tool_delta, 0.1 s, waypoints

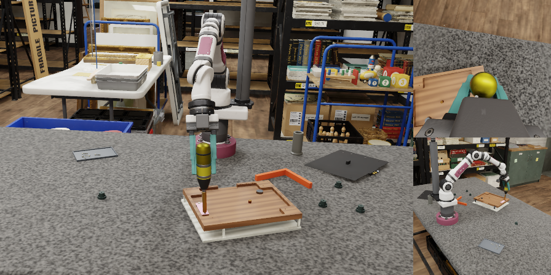R 8 436 1008, 7 89 -46, -100 5 -5, 36. Camera 608, 1 33 94, 100 -4 0

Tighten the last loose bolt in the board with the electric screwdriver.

R498500503500500500464
